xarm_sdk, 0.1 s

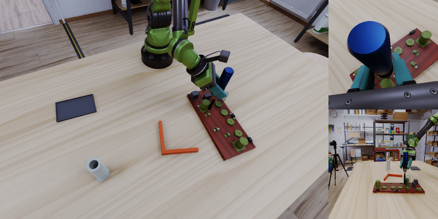R 406 21 149, 47 60 -65, 79 -62 0, 37. Camera 622 -380 588, -45 34 -83, 52 85 7
arm.set_servo_cartesian([406.3, 20.6, 149.1, 179.8, -49.4, 52.2])
arm.set_gripper_position(330)

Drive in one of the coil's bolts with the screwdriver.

arm.set_servo_cartesian([406.4, 20.5, 148.1, 179.7, -49.5, 52.2])
arm.set_gripper_position(6)
